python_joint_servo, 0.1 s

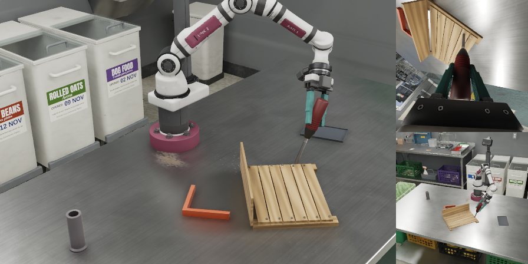R joints -34 43 81 -62 79 54, 460 141 163, 27 -52 -81, 43 82 -37, 37. Camera 1293 -1259 952, -61 65 -45, 74 67 -3
arm.servo_j([-0.598, 0.744, 1.412, -1.080, 1.371, 0.934])
arm.gripper.move(0.037)

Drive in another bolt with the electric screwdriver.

arm.servo_j([-0.556, 0.592, 1.612, -1.023, 1.195, 1.047])
arm.gripper.move(0.000)
